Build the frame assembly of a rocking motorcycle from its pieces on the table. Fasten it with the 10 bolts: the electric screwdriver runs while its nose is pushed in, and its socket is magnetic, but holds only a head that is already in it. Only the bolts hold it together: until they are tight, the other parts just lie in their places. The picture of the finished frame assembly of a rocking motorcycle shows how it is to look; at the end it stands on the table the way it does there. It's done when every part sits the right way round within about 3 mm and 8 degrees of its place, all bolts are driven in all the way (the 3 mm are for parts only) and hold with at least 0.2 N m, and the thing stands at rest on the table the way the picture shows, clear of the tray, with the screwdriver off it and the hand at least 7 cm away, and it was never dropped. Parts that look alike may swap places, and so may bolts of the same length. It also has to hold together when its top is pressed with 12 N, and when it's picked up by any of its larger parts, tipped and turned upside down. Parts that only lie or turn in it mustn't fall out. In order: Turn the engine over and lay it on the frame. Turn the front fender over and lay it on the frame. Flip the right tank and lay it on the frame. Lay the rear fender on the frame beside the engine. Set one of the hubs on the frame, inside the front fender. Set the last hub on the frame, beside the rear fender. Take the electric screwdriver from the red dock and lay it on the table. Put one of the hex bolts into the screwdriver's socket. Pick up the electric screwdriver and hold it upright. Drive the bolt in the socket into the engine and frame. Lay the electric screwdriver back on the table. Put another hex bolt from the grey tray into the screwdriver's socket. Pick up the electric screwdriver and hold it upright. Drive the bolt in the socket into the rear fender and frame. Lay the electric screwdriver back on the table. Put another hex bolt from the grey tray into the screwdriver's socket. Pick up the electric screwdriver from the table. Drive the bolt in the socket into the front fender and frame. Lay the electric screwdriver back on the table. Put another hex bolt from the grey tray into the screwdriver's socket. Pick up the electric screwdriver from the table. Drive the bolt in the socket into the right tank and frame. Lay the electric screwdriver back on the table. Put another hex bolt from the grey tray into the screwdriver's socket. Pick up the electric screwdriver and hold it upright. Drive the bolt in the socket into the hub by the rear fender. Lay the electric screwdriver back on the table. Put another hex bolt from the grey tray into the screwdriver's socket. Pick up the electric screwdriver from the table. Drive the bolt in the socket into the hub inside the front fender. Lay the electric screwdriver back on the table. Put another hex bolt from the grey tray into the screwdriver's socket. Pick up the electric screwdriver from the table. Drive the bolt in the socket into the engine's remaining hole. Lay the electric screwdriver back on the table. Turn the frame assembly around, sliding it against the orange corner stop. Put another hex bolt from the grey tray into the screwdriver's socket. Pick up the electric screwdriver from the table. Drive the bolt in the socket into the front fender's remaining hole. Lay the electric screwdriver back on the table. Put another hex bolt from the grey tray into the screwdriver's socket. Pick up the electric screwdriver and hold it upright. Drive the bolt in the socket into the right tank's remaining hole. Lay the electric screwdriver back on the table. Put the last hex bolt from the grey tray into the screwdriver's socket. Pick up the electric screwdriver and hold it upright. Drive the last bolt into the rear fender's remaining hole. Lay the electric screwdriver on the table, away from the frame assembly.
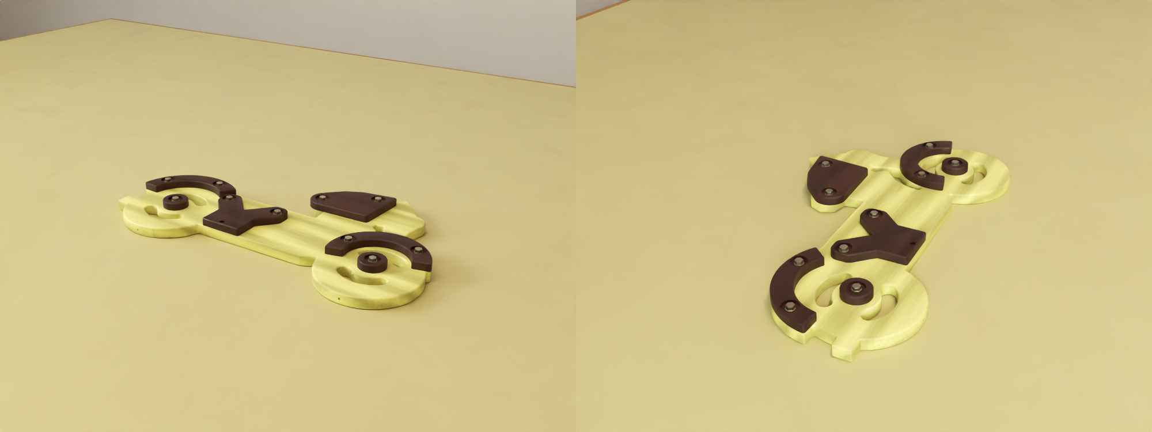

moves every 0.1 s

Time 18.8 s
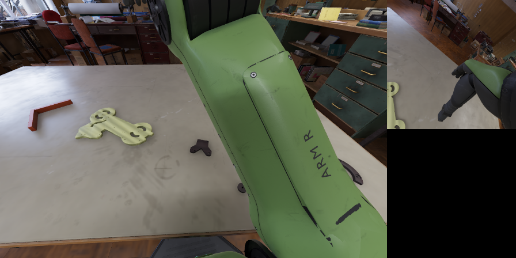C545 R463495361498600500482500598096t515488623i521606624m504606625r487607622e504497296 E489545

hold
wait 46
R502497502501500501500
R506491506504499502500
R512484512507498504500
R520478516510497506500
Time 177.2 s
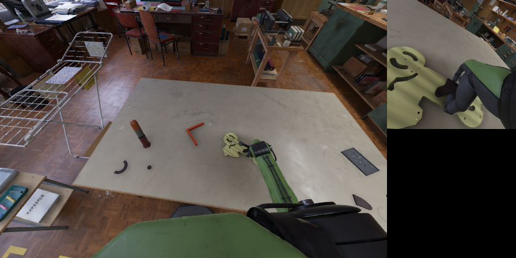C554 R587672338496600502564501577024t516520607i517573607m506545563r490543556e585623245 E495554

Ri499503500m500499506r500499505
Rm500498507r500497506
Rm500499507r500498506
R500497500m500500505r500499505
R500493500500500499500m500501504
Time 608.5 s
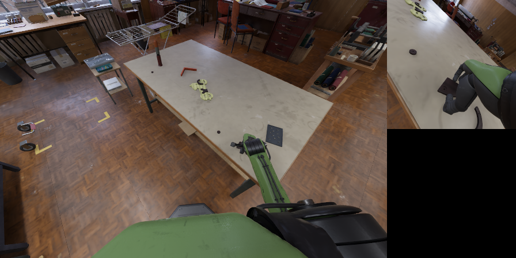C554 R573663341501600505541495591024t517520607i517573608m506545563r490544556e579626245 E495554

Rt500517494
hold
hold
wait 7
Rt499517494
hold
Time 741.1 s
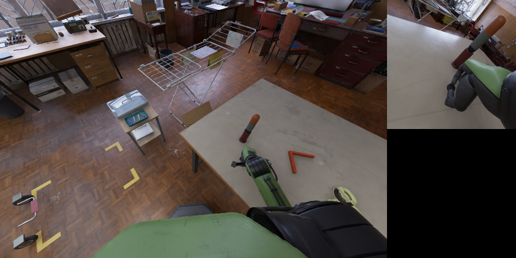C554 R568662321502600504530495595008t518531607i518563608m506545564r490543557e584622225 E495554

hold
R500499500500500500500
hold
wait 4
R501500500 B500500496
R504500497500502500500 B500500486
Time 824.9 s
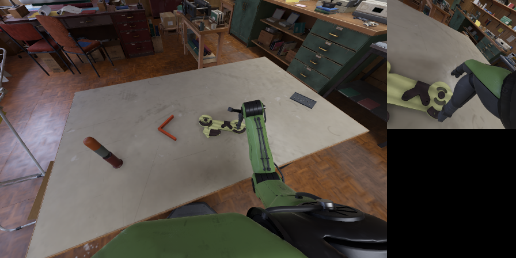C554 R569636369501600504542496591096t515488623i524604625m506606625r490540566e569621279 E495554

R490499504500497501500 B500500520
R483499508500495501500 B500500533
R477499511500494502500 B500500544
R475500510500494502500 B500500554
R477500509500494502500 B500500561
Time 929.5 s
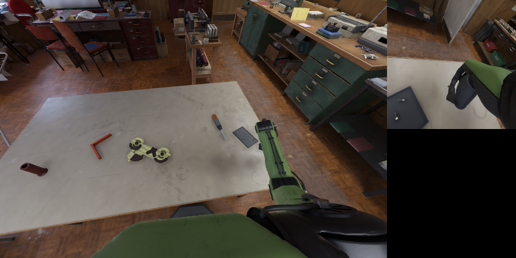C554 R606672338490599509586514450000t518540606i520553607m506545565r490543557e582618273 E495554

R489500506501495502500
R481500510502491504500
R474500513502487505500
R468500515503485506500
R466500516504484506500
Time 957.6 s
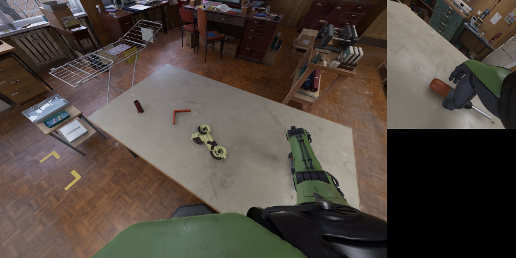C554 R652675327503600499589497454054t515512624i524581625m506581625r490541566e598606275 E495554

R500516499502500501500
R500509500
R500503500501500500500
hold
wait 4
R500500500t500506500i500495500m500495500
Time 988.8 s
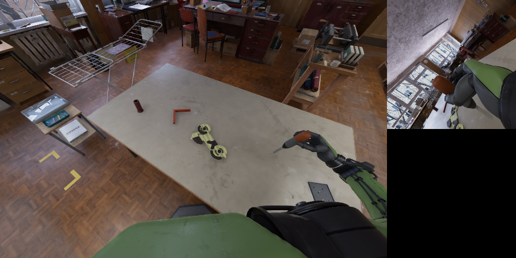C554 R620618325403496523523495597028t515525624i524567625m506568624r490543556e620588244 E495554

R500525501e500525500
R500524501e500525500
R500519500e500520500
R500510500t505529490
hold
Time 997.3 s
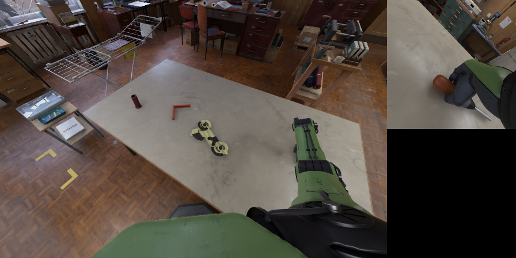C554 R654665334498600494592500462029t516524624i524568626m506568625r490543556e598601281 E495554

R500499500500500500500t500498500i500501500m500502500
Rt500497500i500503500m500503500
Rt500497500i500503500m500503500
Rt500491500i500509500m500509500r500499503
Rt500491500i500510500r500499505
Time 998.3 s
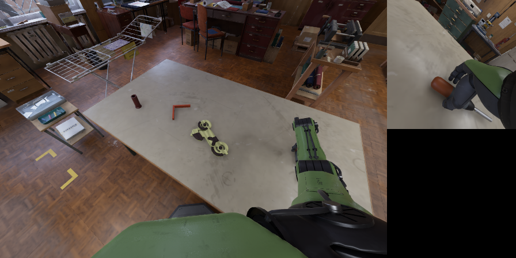C554 R655663334498600494592500462053t515513624i524581626m506580625r490540565e599600282 E495554

R500481501498501499500
R499475500497502499500
R499474500497502499500
R500477500498503500500
R500485500
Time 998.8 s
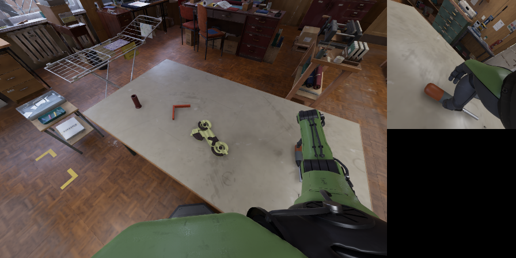C554 R655652334499600491591497458053t515513624i524581626m506580625r490540565e601598281 E495554

R500494500
hold
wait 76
R501500495498498500500
R503502490495494499500
R504503484492491499500
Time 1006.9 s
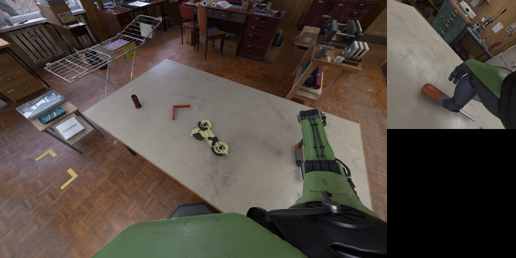C554 R655651332500599487592495462053t515513624i524581626m506580625r490540565e602598280 E495554

R505504479490489499500
R506503477488487499500
R505503477488486499500
R504503478488486499500
R503502478488486499500
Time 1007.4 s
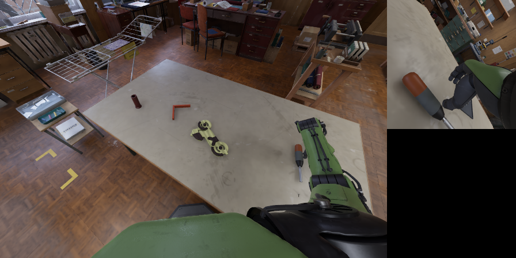C554 R658653320507595468598488486053t515513624i524581626m506580625r490540566e606601269 E495554

R502501478487487499500
R501501479487487500500
R501500480487487500500
R500500480487487500500
R499500480487488500500
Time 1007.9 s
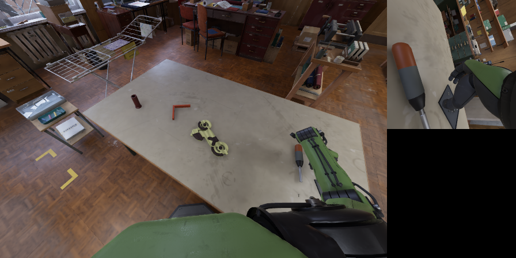C554 R659653309518585450598487513053t515513624i524581626m506580625r490540566e610601258 E495554

R499499481486488500500
R498499481486488501500
R497499482486488501500
R497499482486488501500
R497498483486488501500
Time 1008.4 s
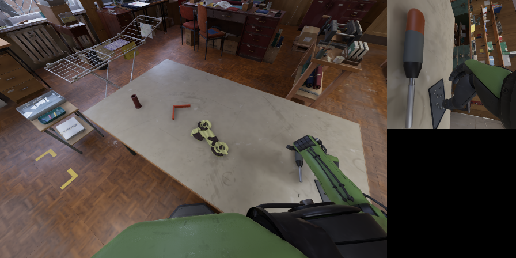C554 R658653300529572437593493535053t515513624i524581626m506580625r490540566e613599249 E495554

R496499483486488501500
R495499483486488501500
R495499483486488501500
R494498483486489501500
R494498483486489501500
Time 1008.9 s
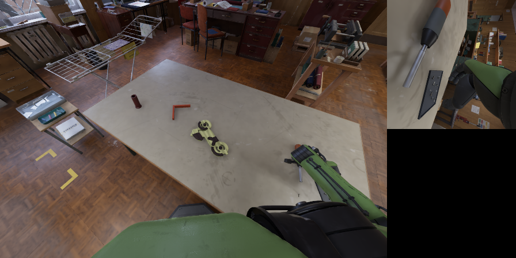C554 R656651289544554428582508557053t515513624i524581626m506580625r490540566e616595241 E495554

R493498484486489502500
R493498484485488502500
R492499484485489502500
R492498484486489502500
R492498484486489502500
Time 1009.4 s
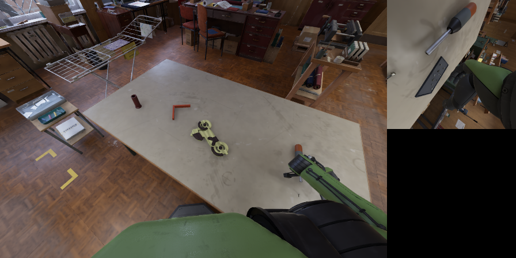C554 R653650280558537427568527568053t515513624i524581626m506580625r490540566e619590234 E495554

R492498484485489502500
R491498485485490502500
R491497486486490502500
R491498486487490502500
R492498487488491502500
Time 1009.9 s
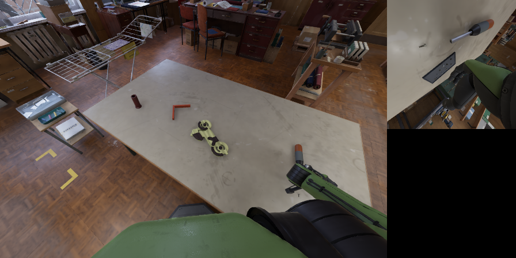C554 R649648273571521433553547571053t515513624i524581626m506580625r490540566e621585229 E495554

R493499490490493502500
R496499494494496501500
hold
hold
hold
hold
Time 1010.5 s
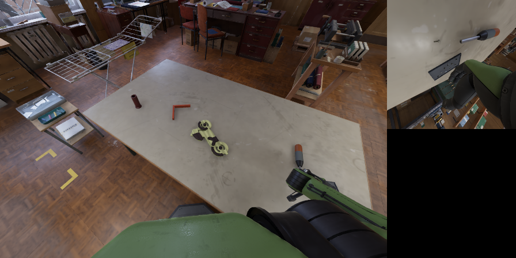C554 R648647270575516436547555569053t515513624i524581626m506580625r490540566e622583228 E495554

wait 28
Rt500499500i499502500m500497499
Rt500492501i497510501m499484492
Rt500483501i495517501m499468474
Rt501479499i493521498m500468457
Rt501484498i494514497m502481464
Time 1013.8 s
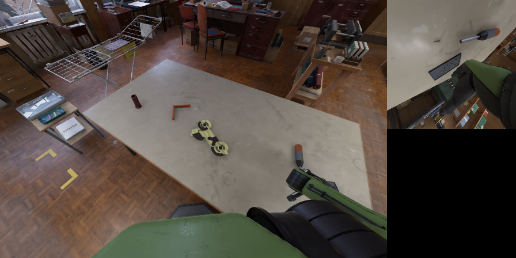C554 R648647270575516436547555569065t515494625i518602625m506545589r490540566e622583228 E495554

Rt500491498m501495477
hold
Rm500500496
hold
Rm500500499
hold
B500500499
R500501498500501499500 B500500491
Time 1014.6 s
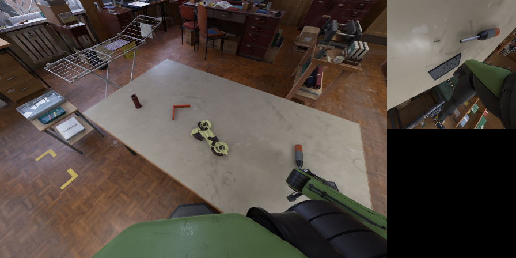C554 R648647270575516436547555569072t515487623i515605624m506543574r490540566e622583228 E495554

R502503489500502499500 B500500475
R505506476500504497500 B500500456
R507507467499506496500 B500500442
R506507468499505497500 B500500437
R503505478500503498500 B500500441
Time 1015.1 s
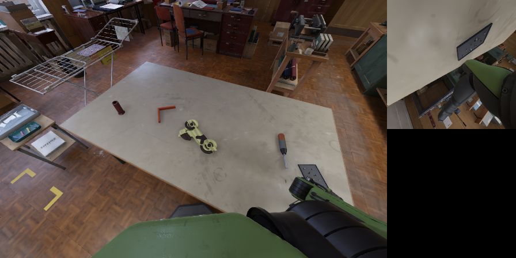C554 R650650258571513430554553565072t515487623i515605624m506543574r490540566e621581224 E495554

R500501494 B500500452
R497497512500499500500 B500500469
R495494527500496502500
R493493535500494503500
R493493530500494503500
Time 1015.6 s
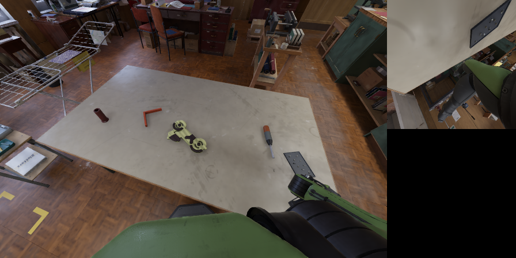C554 R649649265573515433551554567072t515487623i515605624m506543574r490540566e622582226 E495554

R495495518
R498497508
R500499502500499500500
R500500500
hold
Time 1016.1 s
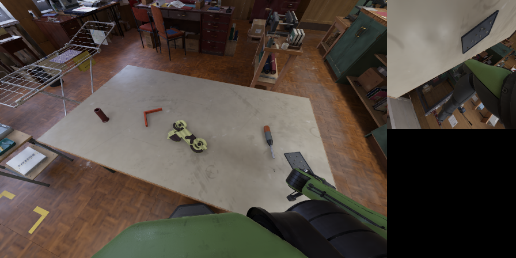C554 R648647270575516436547555569072t515487623i515605624m506543574r490540566e621583228 E495554

hold
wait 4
R499500500501500500500t500507502i499496501
R497502501504502500500t500515502i499489502
R495503503507504501500t500514501i500488501
R492505504511506501500i500487496
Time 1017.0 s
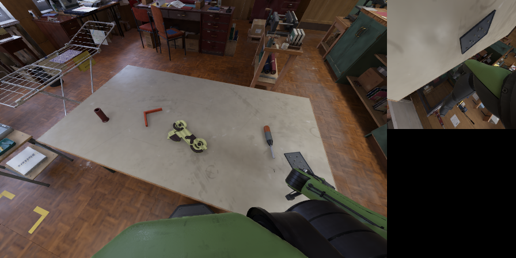C554 R647648270574519435548552570059t515496625i515597626m506543574r490540566e621584228 E495554

R490506505514507501500i500490491
R489507506516508501500i501487483
R489507507516508501500t500500497i501489486
R489507508516508502500t500505494i501490492
R489507508516509502500t501511485i501491498
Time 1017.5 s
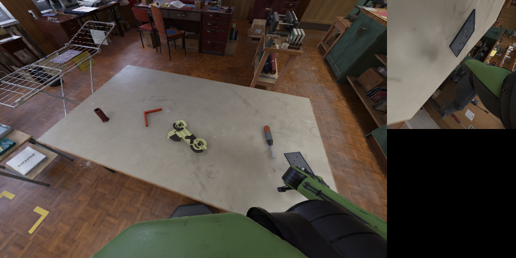C554 R641652274563540434558533575039t515506623i516575608m506543574r490540566e619587227 E495554

R489507508516509501500t501511484i502488500
R489506508516509501500t501509488i502488500
R489505509516509502500t501509495i501495500
R489505509516509502500t501510499i500496500
R489505510516509502500t501511499
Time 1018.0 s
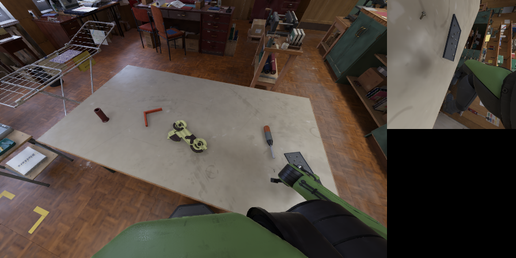C554 R635656278551561439569513571015t517523607i518562608m506543574r490540566e617591227 E495554

R489505510516509502500t501510500
R488504510516510502500t500499499i501498499
R488504510516510502500t500499499i501496498m500500498r500500498
R489504511515510502500t500500499i501496498m500500497r500500497
R489504511515510502500t500502499m500500497r500500497
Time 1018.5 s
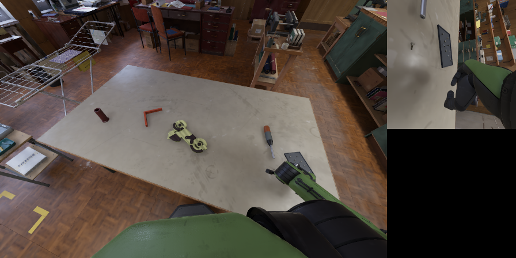C554 R629659284538579451581498559007t517529606i519558606m506543572r490540564e615595227 E495554

R489503511515510502500t500502499m500500497r500500497
R489501512516510502500t500502499m500500497r500500497
R489501512516510503500m500500497r500500497
R489501512515510503500m500500497r500501497
R489500512515510503500t500502502i499504502m500500506r500500506
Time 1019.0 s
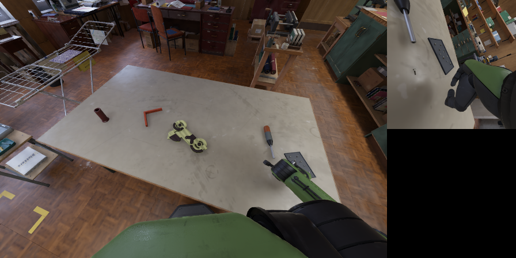C554 R623660291526592469591488541003t518532605i519556606m506543568r490541559e612598228 E495554

R489500512514510503500r500499506
R489500512514511503500r500499506
R490500512515511503500r500500502
R490500512515511504500
R490501512514511504500
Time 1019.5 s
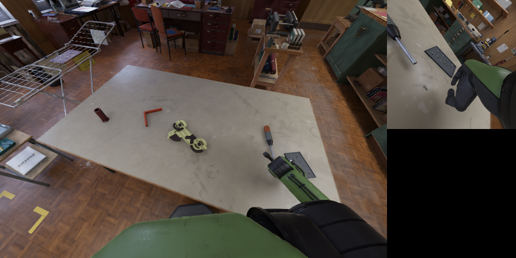C554 R617660297517598489597486521004t518533607i518561608m506543574r490540566e610602229 E495554

R490501512514511504500
R491501512514511504500
R491503511513511504500
R492505510511510505500
R494509508508508504500
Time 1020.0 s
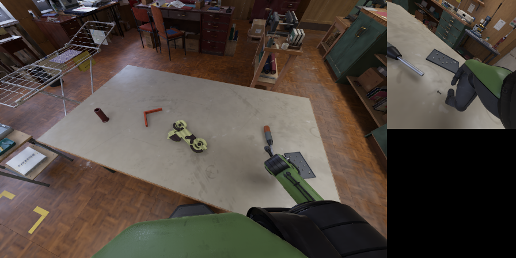C554 R612662304508599512600492496004t518533607i518561608m506543574r490540566e606607230 E495554

R496511505506506504500
R498508503
R499503501
hold
hold
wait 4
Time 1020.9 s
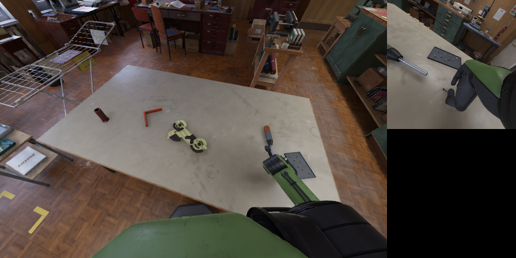C554 R611665306505598516599496491004t518533607i518561608m506543574r490540566e604609230 E495554

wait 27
R500504502500501501500
R500511506500501502500
R500515507500501503500
R500516504500501503500
R500512502
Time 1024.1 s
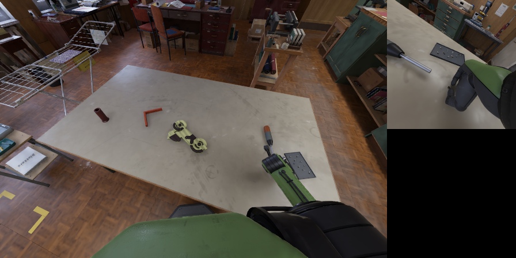C554 R611670308502599516599499489004t518533607i518561608m506543574r490540566e601612231 E495554

R500507500500500501500
R500503500
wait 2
Rt500501500
Rt500502499i500498499m500500499
Rt501504498i501495498m500500497r500500497
